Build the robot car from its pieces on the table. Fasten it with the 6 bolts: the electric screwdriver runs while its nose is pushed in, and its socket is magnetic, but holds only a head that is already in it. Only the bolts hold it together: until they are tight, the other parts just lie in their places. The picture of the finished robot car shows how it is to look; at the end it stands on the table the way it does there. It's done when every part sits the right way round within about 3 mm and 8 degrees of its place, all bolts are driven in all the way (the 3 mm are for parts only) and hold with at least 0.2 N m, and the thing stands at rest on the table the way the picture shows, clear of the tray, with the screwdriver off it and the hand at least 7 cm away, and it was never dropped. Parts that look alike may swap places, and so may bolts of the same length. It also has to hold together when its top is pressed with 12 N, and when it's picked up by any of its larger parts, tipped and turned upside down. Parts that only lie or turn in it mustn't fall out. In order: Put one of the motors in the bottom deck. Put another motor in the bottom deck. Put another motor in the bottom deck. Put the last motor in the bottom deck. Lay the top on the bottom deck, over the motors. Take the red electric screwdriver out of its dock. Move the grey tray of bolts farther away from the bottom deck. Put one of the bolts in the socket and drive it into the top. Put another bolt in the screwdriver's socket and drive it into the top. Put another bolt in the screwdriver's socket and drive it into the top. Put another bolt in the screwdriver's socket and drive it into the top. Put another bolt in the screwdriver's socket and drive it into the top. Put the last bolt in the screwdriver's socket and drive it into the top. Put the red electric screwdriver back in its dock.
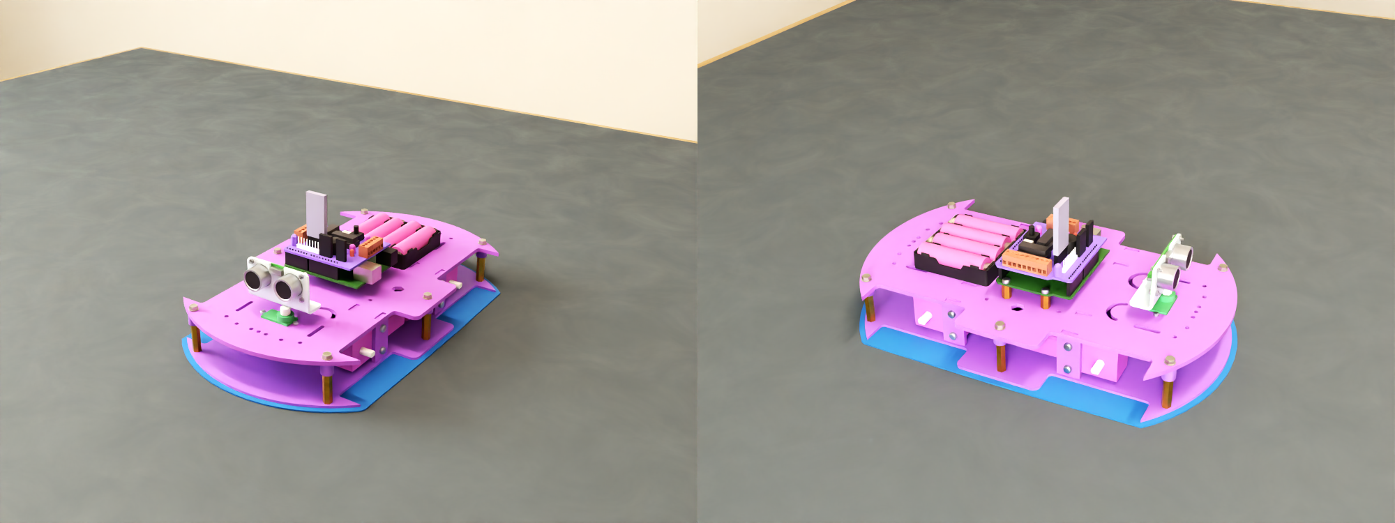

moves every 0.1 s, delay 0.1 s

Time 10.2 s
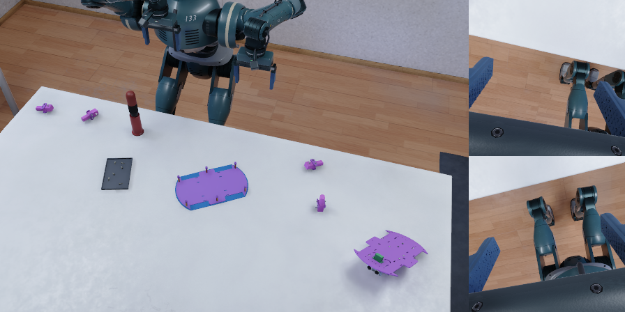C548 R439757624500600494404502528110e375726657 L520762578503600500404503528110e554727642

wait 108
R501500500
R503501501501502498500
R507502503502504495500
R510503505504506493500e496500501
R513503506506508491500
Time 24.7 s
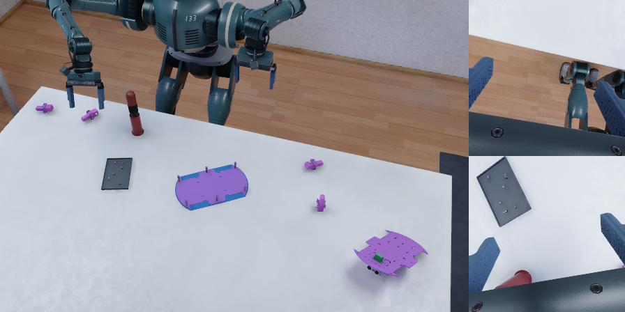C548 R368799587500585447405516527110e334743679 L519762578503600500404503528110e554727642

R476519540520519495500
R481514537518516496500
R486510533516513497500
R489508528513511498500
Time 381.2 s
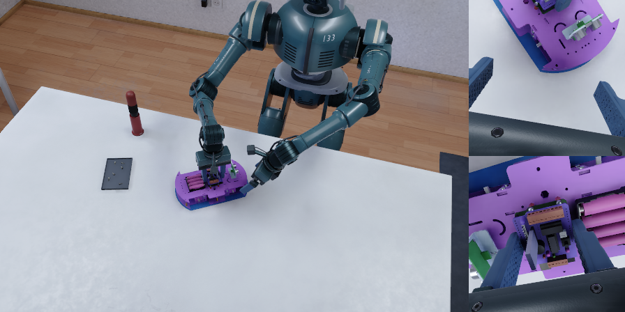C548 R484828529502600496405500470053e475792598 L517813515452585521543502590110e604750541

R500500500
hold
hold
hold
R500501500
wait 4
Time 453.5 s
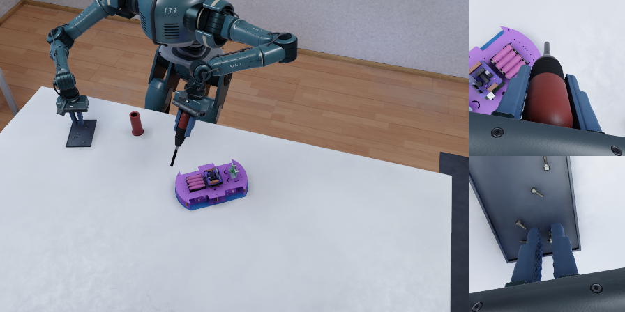C548 R348838606502600495400502494012e326787675 L460784541471585456418502558036e544739594

R500508501
R499506500
R500505500
R500504500
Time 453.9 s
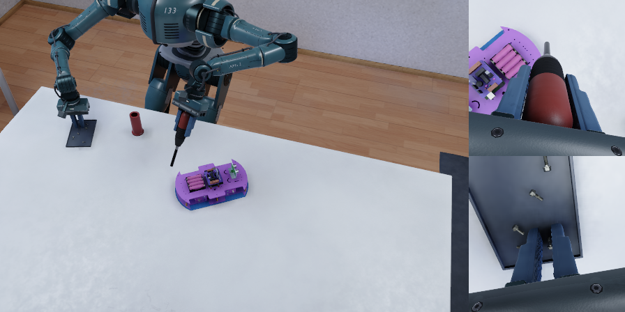C548 R348841606502600495400502493012e326788676 L460784541471585456418502558036e544739594

hold
hold
R500502500
hold
R500501500500500500488
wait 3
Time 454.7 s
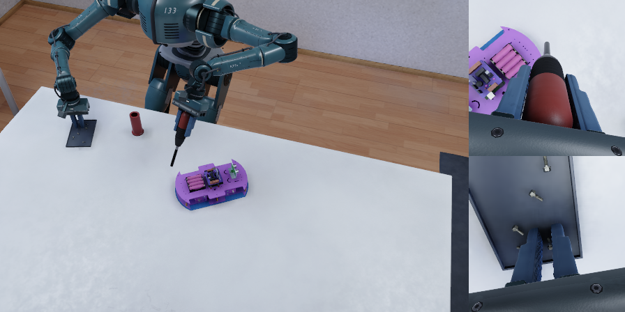C548 R348841606502600494400502493012e326788676 L460784541471585457418502558036e544739594

hold
hold
hold
hold
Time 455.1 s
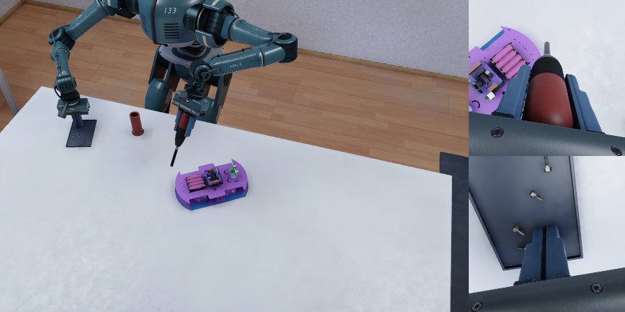C548 R348841606502600494400502493001e326788676 L460784541471585456418502558036e544739594

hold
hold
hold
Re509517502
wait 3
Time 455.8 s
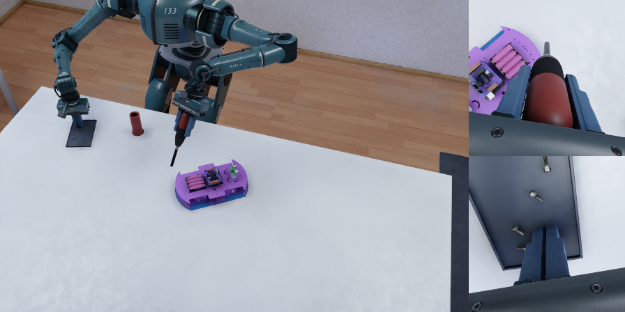C548 R348841606502600495400502493001e329793676 L460784541471585456418502558036e544739594

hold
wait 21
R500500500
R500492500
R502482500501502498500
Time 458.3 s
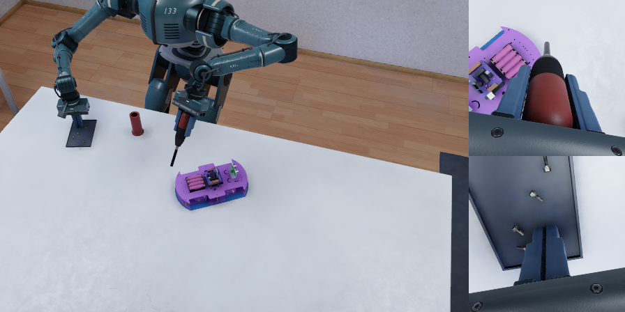C548 R348841606502600494400502493001e329793676 L460784541471585456418502558036e544739594

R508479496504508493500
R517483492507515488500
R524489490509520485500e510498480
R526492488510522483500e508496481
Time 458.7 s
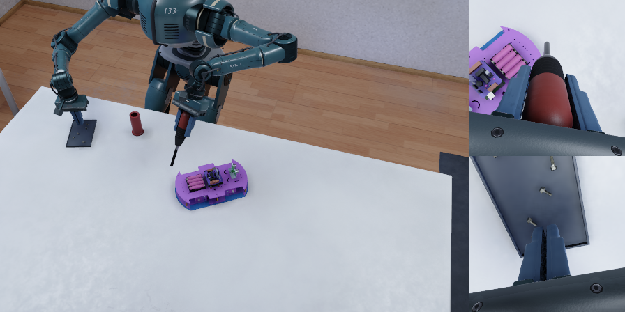C548 R352833604511599499401511505003e330791672 L460784541471585456418502558036e544739594

R527493487510522482500
R527494486510523482500
R526493486510523482500
R526493486510523482500
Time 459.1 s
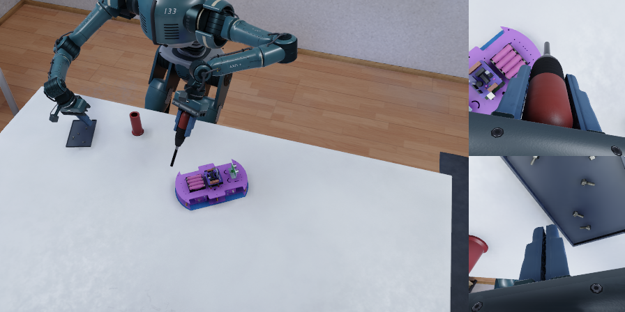C548 R363830598537593505414532539001e334792664 L460784541471585456418502558036e544739594

R526493485510523483500
R526493484510523483500
R525492484510523482500
R525491484510523482500 L499499501
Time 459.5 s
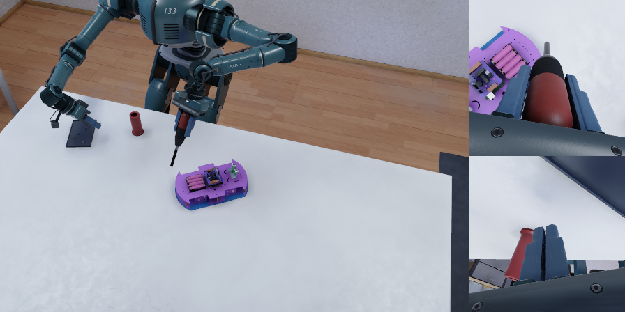C548 R374826591560580502442542570001e340795661 L460784541471585456418502558036e544739594

R525492484510522482500 L490497505502500499500
R525492483510522482500 L479495510505500497500
R523493483510523482500 L466493515508499494500e465470478
R523492483510523482500 L457492519510499493500
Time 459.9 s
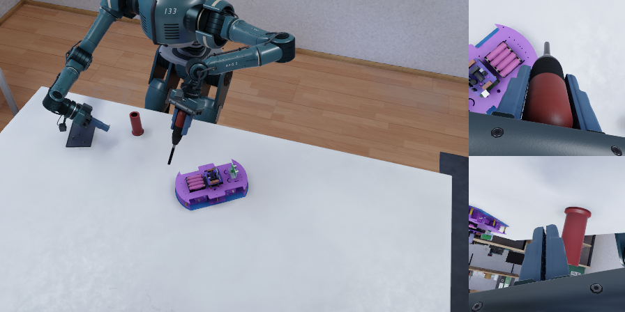C548 R385822584578562489480541589001e346801661 L455783543473587460418501558036e541736591

R523492482510523482500 L453490522510499493500
R523493481510523482500e515517512 L452491524510499493500e444471480
R521493482510523483500 L453490523510499493500
R520493482509522483500 L454489521511499493500
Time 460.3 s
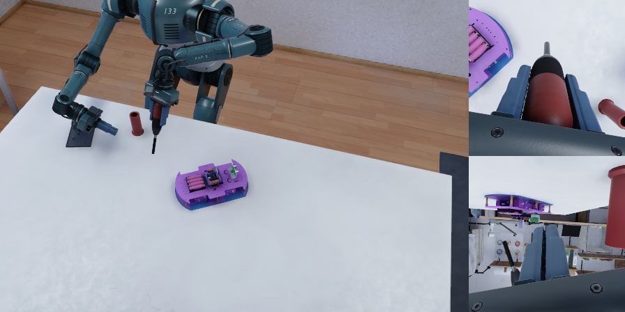C548 R394819575585543469520527594001e352809665 L436779552484595473417502556036e519723581

R517494484508520485500 L455488520511499493500
R514496487507516487500 L456488520510499493500e442488497
R510496491505512491500 L458489519509499493500
R506497494503507494500 L462491517509499494500
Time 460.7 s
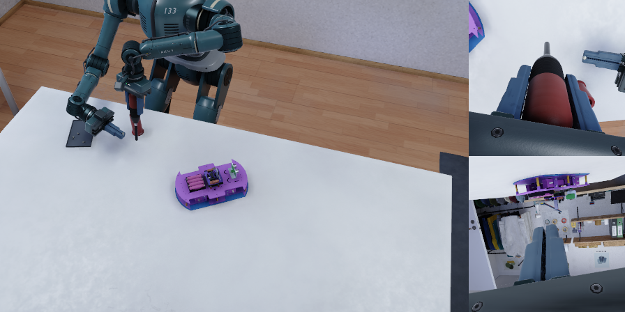C548 R401817568581529450551508586001e359815670 L417775560495599488417503555036e494716578

R503498497502504497500 L471499514507499496500
L481507510504499497500
L490511506502500499500
L496511502501500500500e495503499
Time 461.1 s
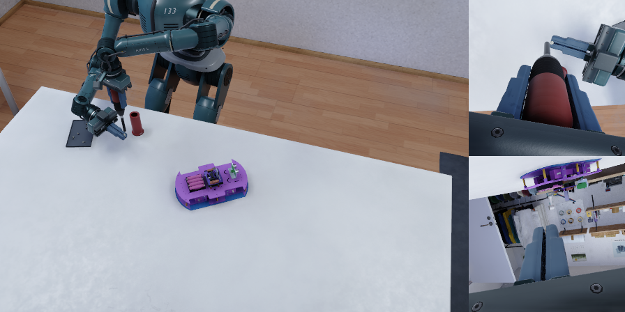C548 R403816566579526445557501582001e362817671 L403775567503600498416504554036e477718578

L500507500
hold
hold
hold
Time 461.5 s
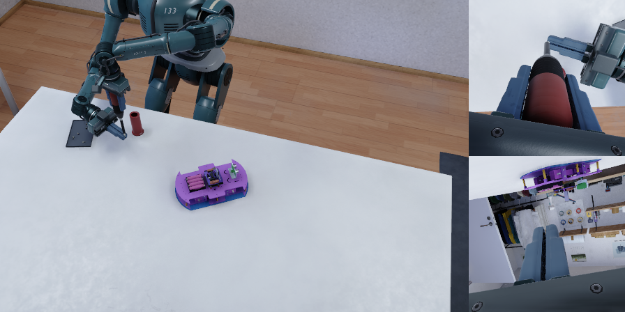C548 R403816566579526445557502582001e362817671 L403778567503600499416503554036e477718578

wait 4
Le501511495
Le502522490
Le501528488
L500499500e500529490
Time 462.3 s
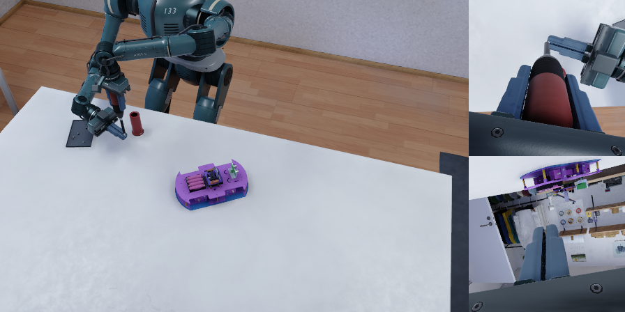C548 R403816566579526445557502582001e361817671 L403778567503600499416503555036e477722576

Le498530491
Le497530493
Le496529494
Le494530496
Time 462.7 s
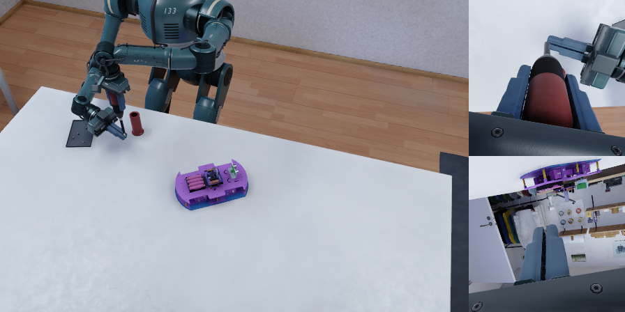C548 R403816566579526445557502582001e361817671 L403777567503600499416503554036e477735572

Le493529498
Re500500500 Le491530499
Le490529500
L500499500
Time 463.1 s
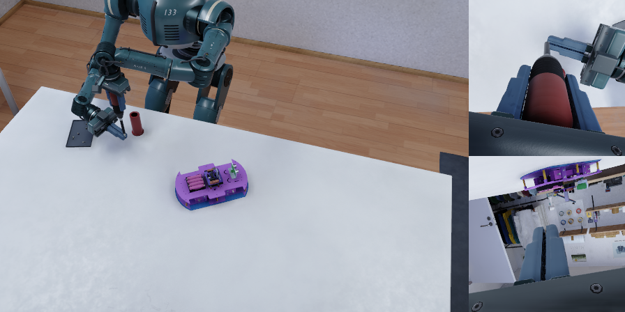C548 R403816566579526445557502582001e361818671 L403778567503600499416503554036e474748571

Le496510501
R500499500e501497500
hold
hold
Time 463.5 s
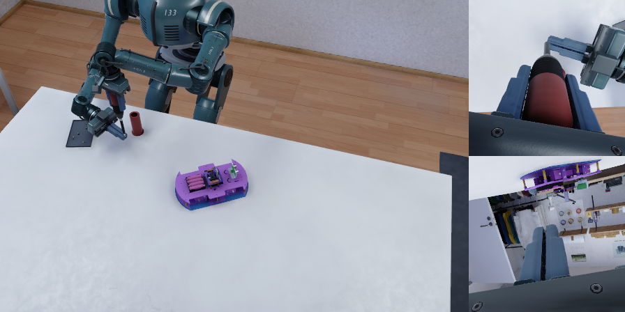C548 R403816566579527445557501582001e361818671 L403778567503600499416503554036e472753571

hold
hold
hold
hold
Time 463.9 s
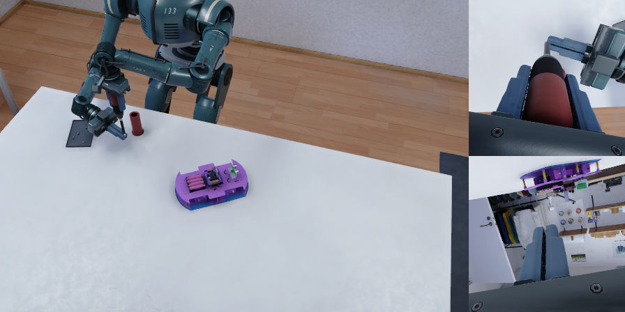C548 R403816566579526445557502582001e362817671 L403778567503600499416503554036e473752571

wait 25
L500499501
L500500502
L500501502
hold
